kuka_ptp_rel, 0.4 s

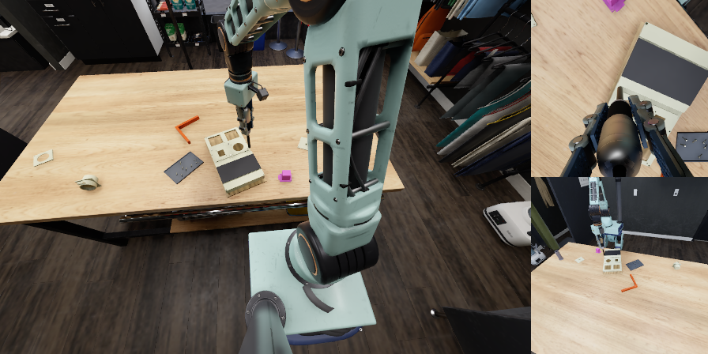R joints -12 22 8 102 -4 56 -37, 482 151 955, 0 -1 -100, -86 51 0, 31. Torso joints 309. Base. Camera -13 129 1428, 50 -5 -87, -9 -100 0

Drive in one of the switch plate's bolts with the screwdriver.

PTP_REL {A1 -4.97, A2 3.26, A3 4.36, A4 -3.23, A5 -2.26, A6 0.41, A7 -3.24}
GRIP(19.2)
